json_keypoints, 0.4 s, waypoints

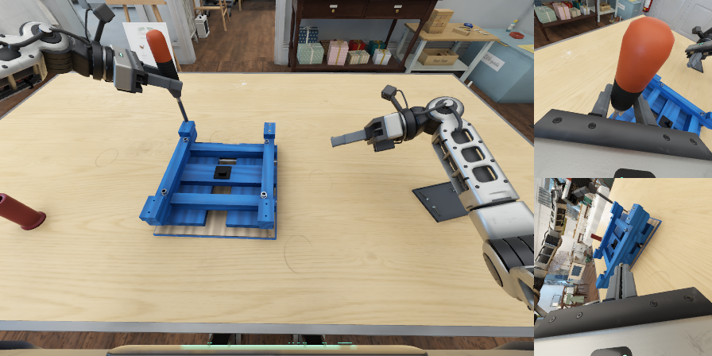R 486 -165 123, 2 94 -35, 65 -28 -71, 2. L 606 225 209, 43 -75 -49, -86 -50 1, 36. Base. Head 0 52. Camera 115 0 458, 61 0 -79, 0 -100 0
{"right": {"points": [483.3, -277.4, 165.6, 478.6, -162.1, 130.9, 492.7, -168.2, 115.6]}, "left": {"points": [553.8, 315.1, 267.5, 581.7, 210.5, 208.7, 630.2, 238.6, 208.4]}, "base": [0.0, 0.0, 0.000], "head": [0.001, 0.909]}

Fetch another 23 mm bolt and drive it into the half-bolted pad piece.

{"right": {"points": [500.4, -238.6, 149.5, 493.0, -119.7, 132.1, 512.0, -121.1, 125.7]}, "left": {"points": [554.0, 315.1, 267.1, 586.2, 213.1, 207.9, 626.2, 236.3, 207.8]}, "base": [-0.3, 0.0, 0.000]}
